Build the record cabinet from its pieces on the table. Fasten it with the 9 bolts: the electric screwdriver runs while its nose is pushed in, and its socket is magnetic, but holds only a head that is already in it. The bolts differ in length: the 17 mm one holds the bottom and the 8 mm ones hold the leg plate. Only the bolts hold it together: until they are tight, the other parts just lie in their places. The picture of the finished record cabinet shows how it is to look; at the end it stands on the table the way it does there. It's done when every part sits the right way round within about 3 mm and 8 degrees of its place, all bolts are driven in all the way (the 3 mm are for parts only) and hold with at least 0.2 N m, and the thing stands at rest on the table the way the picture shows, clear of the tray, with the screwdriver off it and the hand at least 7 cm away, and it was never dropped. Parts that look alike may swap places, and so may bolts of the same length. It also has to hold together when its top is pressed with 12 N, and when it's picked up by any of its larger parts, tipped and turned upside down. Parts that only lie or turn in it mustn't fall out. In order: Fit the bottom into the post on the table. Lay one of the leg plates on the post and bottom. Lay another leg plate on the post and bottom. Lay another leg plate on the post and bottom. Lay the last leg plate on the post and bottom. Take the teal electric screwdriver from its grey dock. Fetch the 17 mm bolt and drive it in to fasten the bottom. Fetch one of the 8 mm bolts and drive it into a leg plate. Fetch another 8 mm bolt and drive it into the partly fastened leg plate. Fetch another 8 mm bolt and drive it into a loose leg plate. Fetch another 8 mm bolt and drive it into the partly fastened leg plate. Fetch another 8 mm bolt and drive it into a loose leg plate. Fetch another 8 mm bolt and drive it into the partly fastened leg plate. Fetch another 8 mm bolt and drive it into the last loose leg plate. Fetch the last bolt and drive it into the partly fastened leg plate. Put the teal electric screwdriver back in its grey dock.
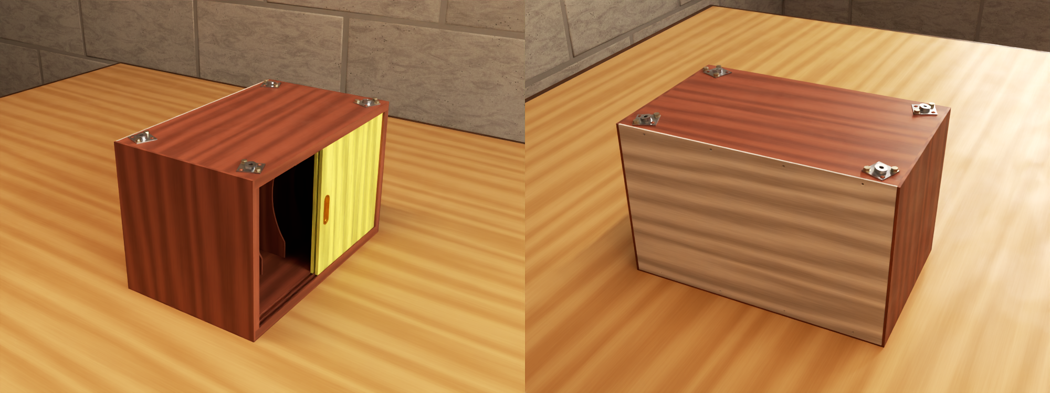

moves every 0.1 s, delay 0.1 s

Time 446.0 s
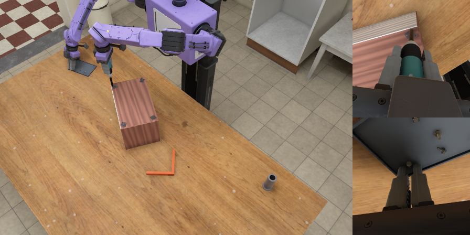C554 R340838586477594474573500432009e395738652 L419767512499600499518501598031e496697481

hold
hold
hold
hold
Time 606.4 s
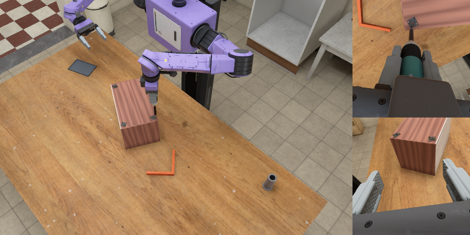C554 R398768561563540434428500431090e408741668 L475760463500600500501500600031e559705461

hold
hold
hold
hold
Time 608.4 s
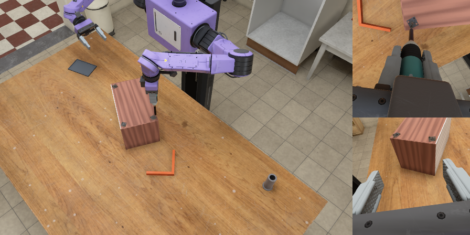C554 R398768561563540434428500431090e408741668 L475760463500600500501500600031e559705461

hold
hold
hold
hold
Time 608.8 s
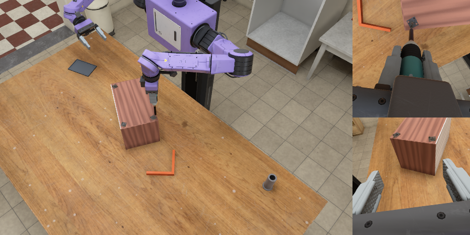C554 R398768561563540434428500431090e408741668 L475760463500600500501500600031e559705461

hold
hold
hold
hold
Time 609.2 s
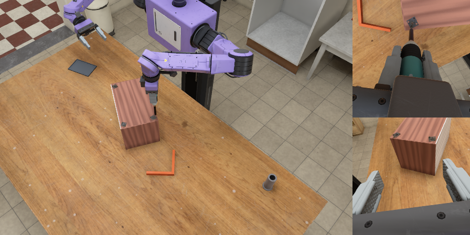C554 R398768561563540434428500431090e408741668 L475760463500600500501500600031e559705461

hold
hold
hold
hold
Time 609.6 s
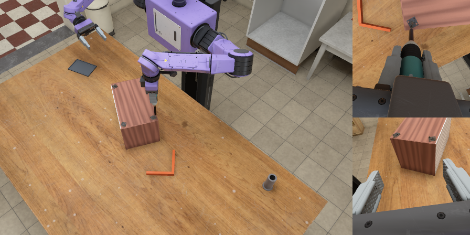C554 R398768561563540434428500431090e408741668 L475760463500600500501500600031e559705461

hold
hold
hold
hold
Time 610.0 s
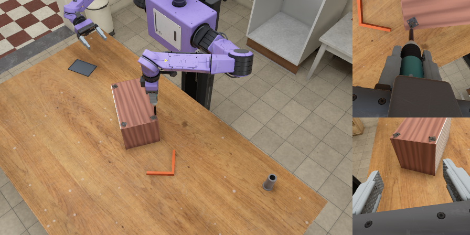C554 R398768561563540434428500431090e408741668 L475760463500600500501500600031e559705461

hold
hold
hold
hold
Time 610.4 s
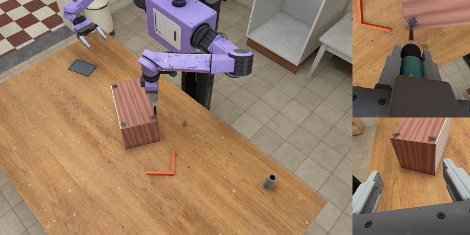C554 R398768561563540434428500431090e408741668 L475760463500600500501500600031e559705461

hold
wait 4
R500500502
R499501506501500501500
R497502514502500502500e507500506
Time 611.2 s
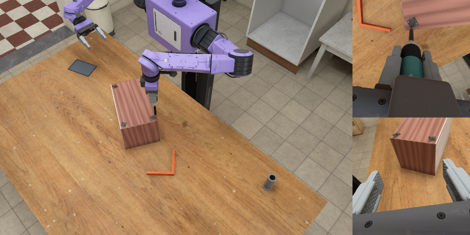C554 R398768561563540434428500431090e408741668 L475760463500600500501500600031e559705461

R495503524503499503500
R493505536504499504500
R491508548505500504500
R490509557506500505500
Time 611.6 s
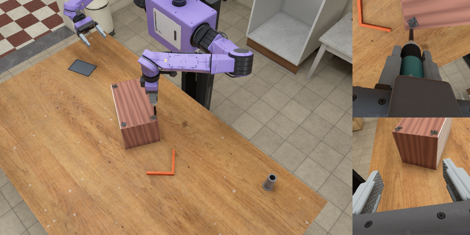C554 R396769569562544435428499430090e414743672 L475760463500600500501500600031e559705460

R489509563507500506500
R488509566507499507500
R487509566507499507500
R487509567507499506500
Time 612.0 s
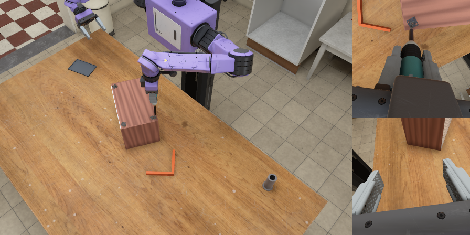C554 R393772587559551438428499431090e422746677 L475760463500600500501500600031e559705460

R489509566508499506500
R492510566508499506504
R498511565508499507500
R505512564508499507500
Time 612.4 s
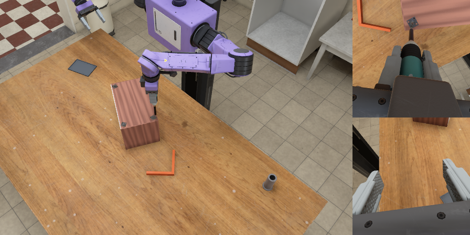C554 R389775611555561443428499430094e434747683 L475760463500600500501500600031e559705460

R513513564508499507500
R519514563508499507500
R524514562508499508500e547498509
R526514561509500508500
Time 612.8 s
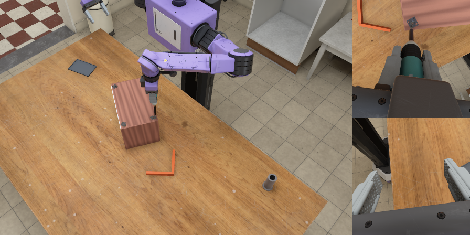C554 R392779629550569448428499430094e443746685 L475760463500600500501500600031e559705460

R527513559508500507500e547490504
R525512555508500506500e542482502
R522511549507499505500
R518509539506499505500e528485499
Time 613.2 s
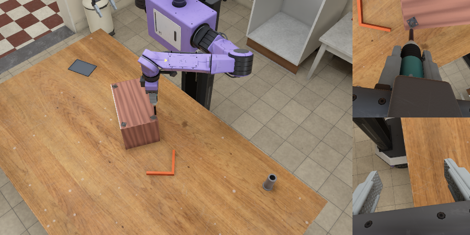C554 R401784650543578455428499430094e462742687 L475760463500600500501500600031e559705461

R513506528
R509504518503500502500
hold
hold
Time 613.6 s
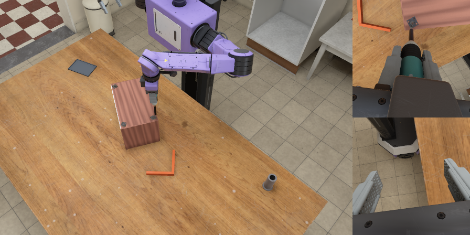C554 R405786659540581458429499430094e467740687 L475760463500600500501500600031e559705461

hold
hold
hold
hold
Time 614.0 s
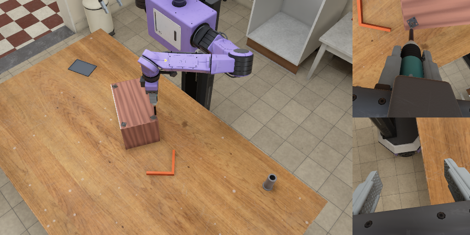C554 R405786660540582459428500430094e467740687 L475760463500600500501500600031e559705461

hold
hold
hold
hold
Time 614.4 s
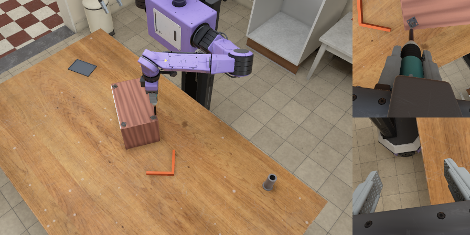C554 R405786660540582459428500430094e467740687 L475760463500600500501500600031e559705461

hold
hold
hold
hold
